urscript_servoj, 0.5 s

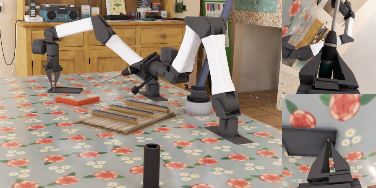R joints -36 51 54 74 90 64, 455 -543 20, 1 -1 -100, 98 -19 1, 11. L joints 79 20 135 -67 89 -62, 196 -197 147, 18 -98 4, 46 12 88, 34. Camera 938 1542 473, -40 -89 -22, -92 40 2
servoj([-0.6362, 0.8969, 0.9348, 1.2991, 1.5738, 1.1210]) # right
rq_move(218) # right
servoj([1.3713, 0.3452, 2.3562, -1.1736, 1.5476, -1.0759]) # left
rq_move(138) # left

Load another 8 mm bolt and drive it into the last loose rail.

servoj([-0.6274, 0.8734, 0.9455, 1.3125, 1.5738, 1.1133]) # right
rq_move(173) # left
